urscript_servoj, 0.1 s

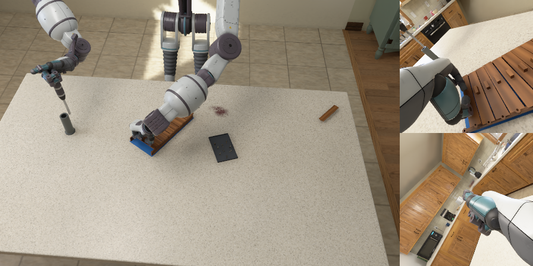R joints 88 74 -115 115 -36 -65 -146, 698 -428 354, 92 40 0, 40 -92 0, 0, tips 71 123 96, 33 57 70, 7 45 70. L joints 65 6 -69 48 91 -75 -88, 692 -118 30, 1 0 -100, 49 87 1, 4, tips 24 -39 133, 27 -72 135, 9 -56 78. Torso joints 560. Base. Camera 1721 210 1376, -63 -4 -77, -8 100 1
servoj([1.5368, 1.2906, -2.0133, 2.0088, -0.6272, -1.1343, -2.5511]) # right
rq_move(255) # right
set_thumb([0.071, 0.123, 0.096]) # right
set_index([0.033, 0.057, 0.070]) # right
set_middle([0.007, 0.045, 0.070]) # right
servoj([1.1312, 0.0978, -1.2003, 0.8432, 1.5818, -1.3110, -1.5409]) # left
rq_move(246) # left
set_thumb([0.024, -0.039, 0.133]) # left
set_index([0.027, -0.072, 0.135]) # left
set_middle([0.009, -0.056, 0.078]) # left
set_torso([0.560])
set_base([0.000, 0.000, 0.0000])

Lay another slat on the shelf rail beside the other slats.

servoj([1.5399, 1.2927, -2.0134, 2.0121, -0.6200, -1.1306, -2.5608]) # right
set_index([0.033, 0.059, 0.069]) # right
set_middle([0.008, 0.048, 0.068]) # right
servoj([1.1312, 0.1021, -1.1993, 0.8511, 1.5813, -1.3125, -1.5369]) # left
rq_move(255) # left
set_thumb([0.025, -0.044, 0.131]) # left
set_index([0.028, -0.067, 0.133]) # left
set_middle([0.009, -0.055, 0.079]) # left
set_base([0.000, 0.000, 0.0002])
